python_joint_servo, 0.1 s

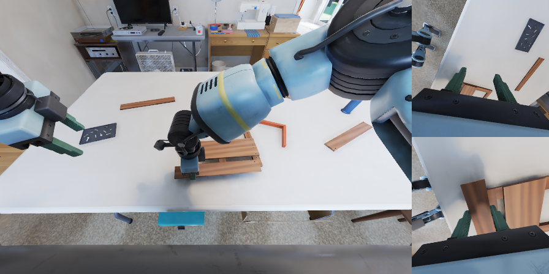R joints 144 -6 -128 96 -65 51 -10, 429 47 812, 1 -1 -100, 100 9 0, 44. L joints 128 71 -75 130 96 -99 -11, 414 309 1004, 21 0 -98, 92 34 19, 62. Torso joints 360. Base. Head 0 50. Camera 207 0 1257, 64 0 -77, 0 -100 0
right.servo_j([2.514, -0.108, -2.234, 1.683, -1.133, 0.887, -0.173])
right.gripper.move(0.044)
left.servo_j([2.236, 1.233, -1.304, 2.270, 1.682, -1.734, -0.185])
left.gripper.move(0.062)
torso.move(0.360)
base.move(0.000, 0.000, 0.000)
head.move(0.000, 0.873)

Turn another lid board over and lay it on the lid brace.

right.servo_j([2.497, -0.084, -2.246, 1.663, -1.139, 0.894, -0.210])
right.gripper.move(0.038)
